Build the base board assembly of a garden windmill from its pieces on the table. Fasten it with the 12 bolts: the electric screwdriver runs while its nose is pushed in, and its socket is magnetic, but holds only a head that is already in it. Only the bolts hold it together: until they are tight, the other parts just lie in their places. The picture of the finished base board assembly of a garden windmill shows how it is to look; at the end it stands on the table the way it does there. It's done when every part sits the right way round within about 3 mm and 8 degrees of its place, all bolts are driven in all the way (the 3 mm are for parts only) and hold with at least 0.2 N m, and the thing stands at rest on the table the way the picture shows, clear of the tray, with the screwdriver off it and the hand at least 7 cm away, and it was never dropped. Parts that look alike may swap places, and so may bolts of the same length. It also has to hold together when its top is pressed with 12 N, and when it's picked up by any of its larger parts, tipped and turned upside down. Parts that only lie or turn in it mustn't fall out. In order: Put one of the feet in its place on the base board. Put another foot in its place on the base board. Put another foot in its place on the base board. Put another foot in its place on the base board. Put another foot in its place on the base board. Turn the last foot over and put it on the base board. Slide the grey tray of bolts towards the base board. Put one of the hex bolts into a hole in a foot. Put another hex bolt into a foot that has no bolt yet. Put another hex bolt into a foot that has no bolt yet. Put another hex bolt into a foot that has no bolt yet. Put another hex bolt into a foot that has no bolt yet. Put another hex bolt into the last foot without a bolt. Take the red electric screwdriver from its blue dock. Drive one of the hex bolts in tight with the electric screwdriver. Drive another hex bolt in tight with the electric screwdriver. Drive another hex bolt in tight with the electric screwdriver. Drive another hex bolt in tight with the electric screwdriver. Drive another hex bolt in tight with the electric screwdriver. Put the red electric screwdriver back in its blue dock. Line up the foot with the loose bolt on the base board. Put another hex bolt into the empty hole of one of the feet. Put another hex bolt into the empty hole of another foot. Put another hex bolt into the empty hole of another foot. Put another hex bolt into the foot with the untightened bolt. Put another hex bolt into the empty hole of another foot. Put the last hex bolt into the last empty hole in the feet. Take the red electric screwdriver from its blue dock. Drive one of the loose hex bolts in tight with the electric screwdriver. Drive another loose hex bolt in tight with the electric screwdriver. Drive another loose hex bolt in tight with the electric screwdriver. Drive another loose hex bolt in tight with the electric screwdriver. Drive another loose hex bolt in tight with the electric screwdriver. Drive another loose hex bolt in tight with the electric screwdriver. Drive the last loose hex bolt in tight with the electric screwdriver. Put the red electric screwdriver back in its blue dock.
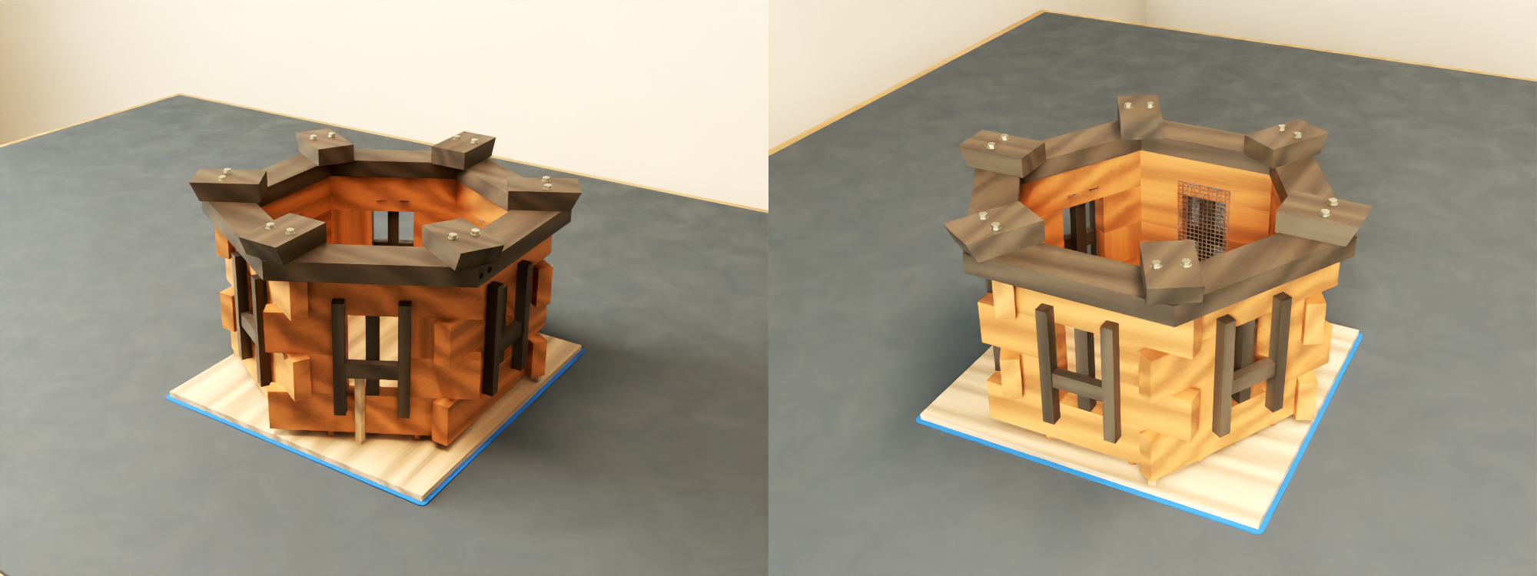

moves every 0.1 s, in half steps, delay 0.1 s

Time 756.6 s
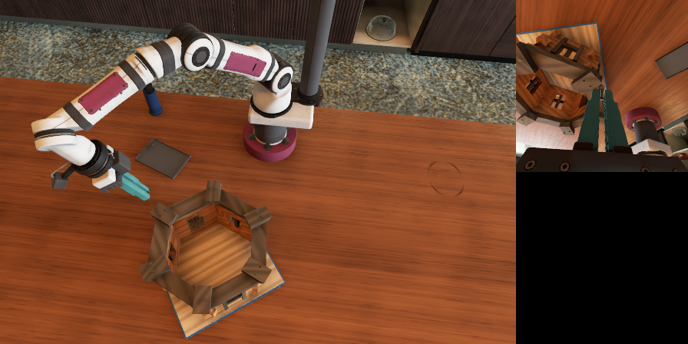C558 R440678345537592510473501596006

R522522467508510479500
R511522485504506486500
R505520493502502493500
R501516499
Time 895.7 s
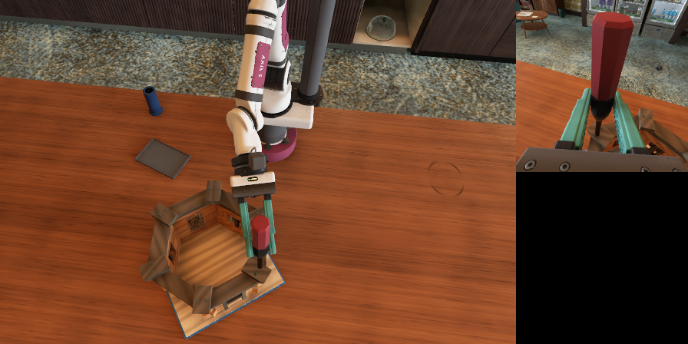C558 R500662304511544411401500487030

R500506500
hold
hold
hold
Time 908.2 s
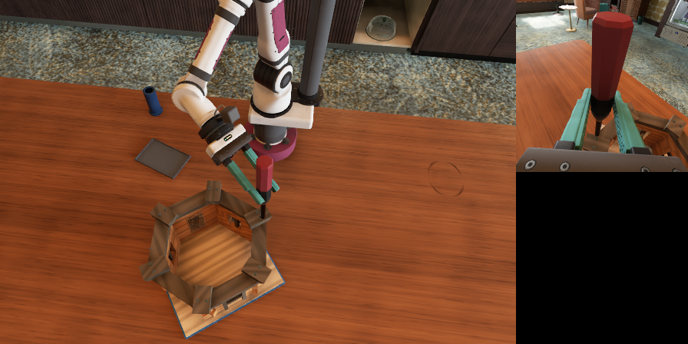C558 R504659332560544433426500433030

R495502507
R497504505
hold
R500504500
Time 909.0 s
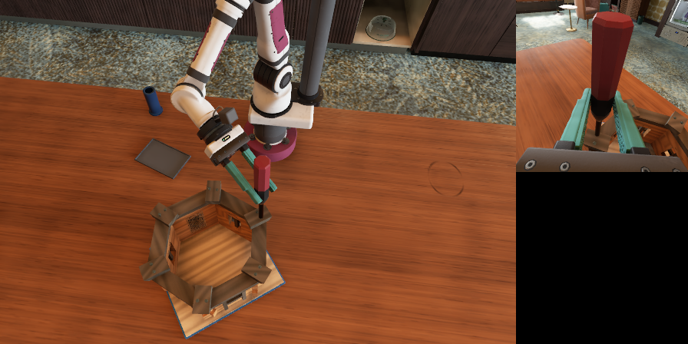C558 R503661333560544433426500433030

R500506500
hold
R500504500
hold
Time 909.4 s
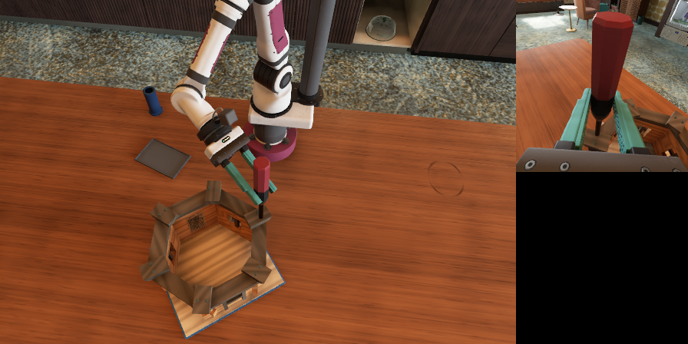C558 R503662333560544433426500433030

hold
R500504500
hold
hold
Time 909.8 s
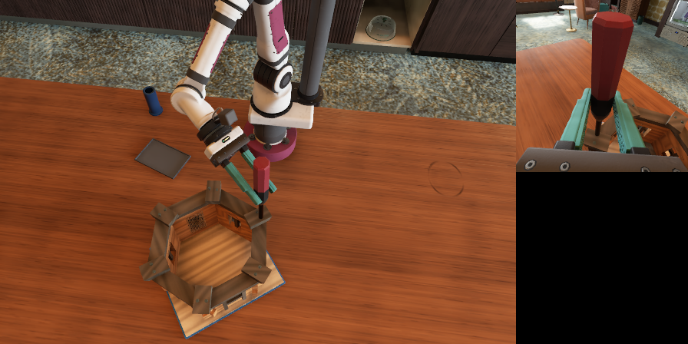C558 R503662333560543433426500433030

R500504500
hold
hold
hold
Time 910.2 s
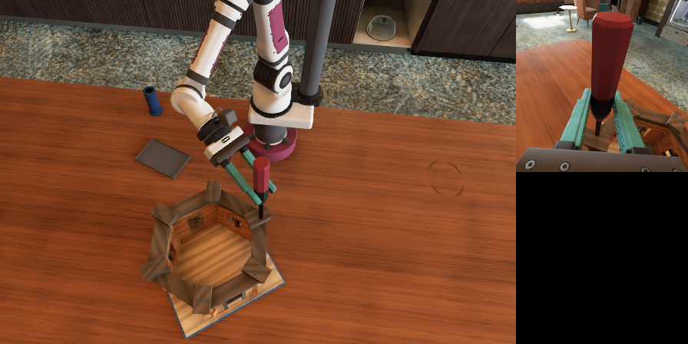C558 R503662333560543433426500433030

hold
R500504500
hold
hold
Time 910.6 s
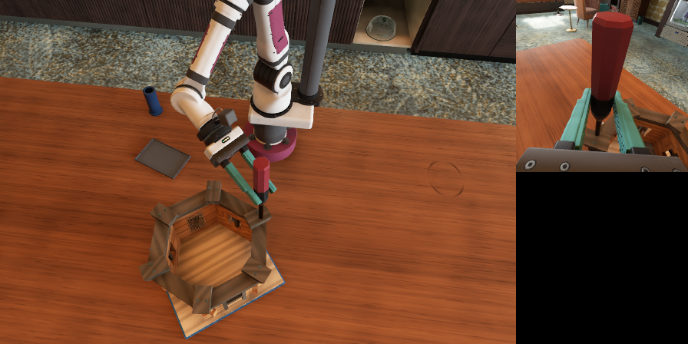C558 R503662333560543433426500433030

hold
hold
hold
hold
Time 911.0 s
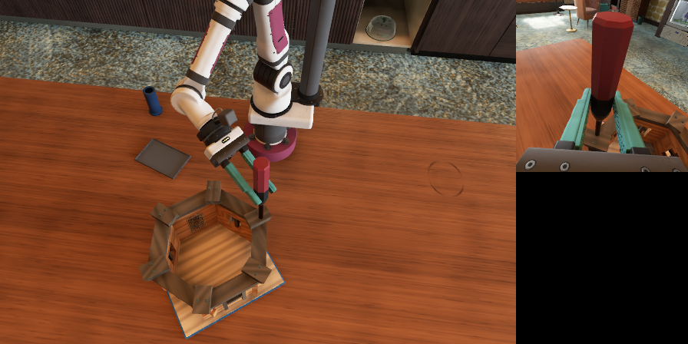C558 R503662333560543433426500433030

hold
hold
hold
hold
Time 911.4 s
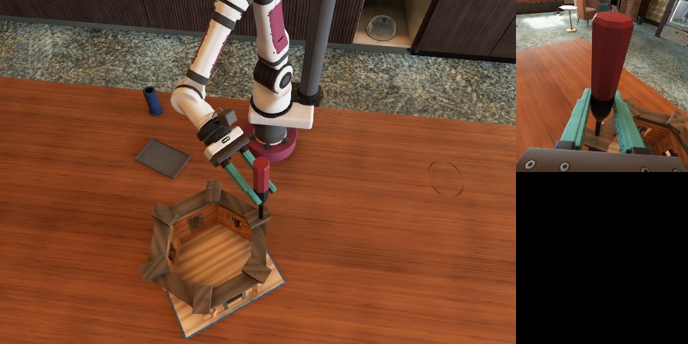C558 R503662333560543433426500433030

hold
hold
hold
hold
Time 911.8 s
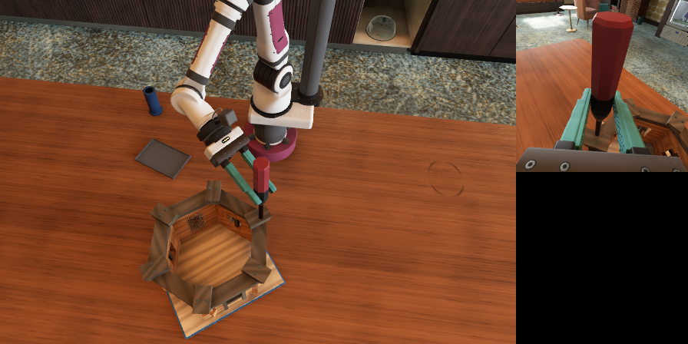C558 R503662333560543433426500433030

hold
hold
R500506500
hold
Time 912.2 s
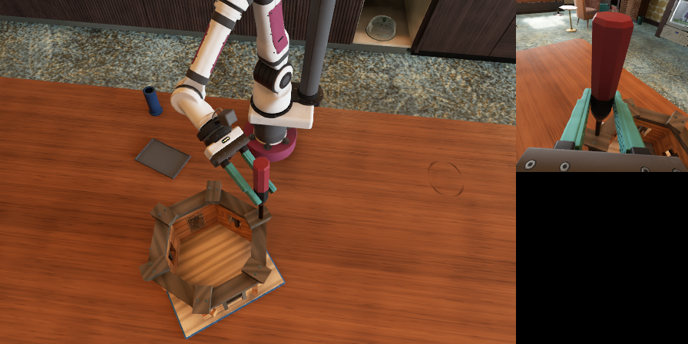C558 R503662333560543433426500433030

R500506500
hold
hold
hold
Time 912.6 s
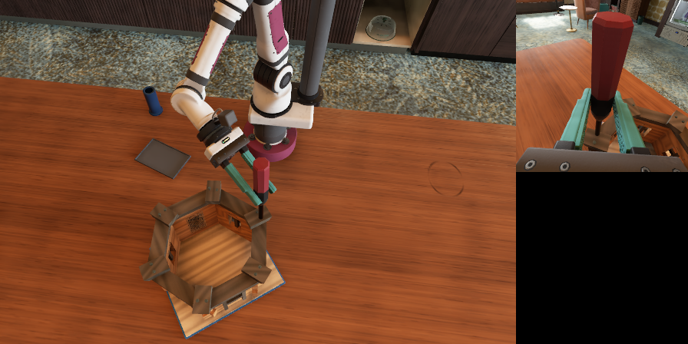C558 R503662333560543433426500433030

R500506500
hold
hold
hold
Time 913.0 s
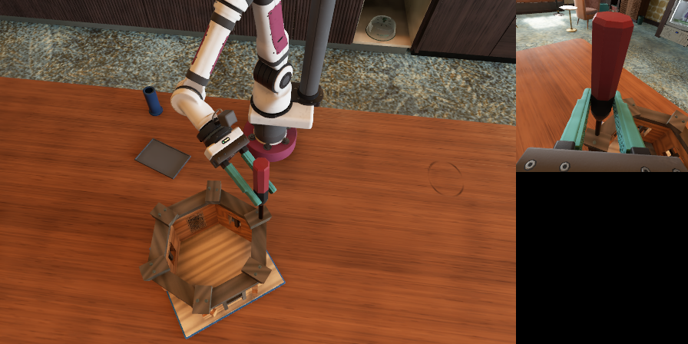C558 R503662333560543433426500433030

hold
hold
R501506501
hold
